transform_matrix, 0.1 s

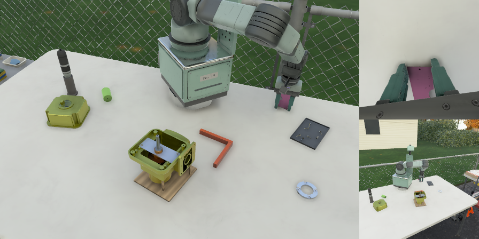R -304 237 12, 0 0 -100, 71 -71 0, 41. Camera 514 995 810, -32 -69 -65, -91 42 0
matrix: 0.707 0.708 -0.001 -0.304 0.708 -0.707 0.002 0.237 0.001 -0.002 -1.000 0.012; gripper: 0.041

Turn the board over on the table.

matrix: 0.706 0.708 0.001 -0.291 0.708 -0.706 0.001 0.225 0.002 0.000 -1.000 0.012
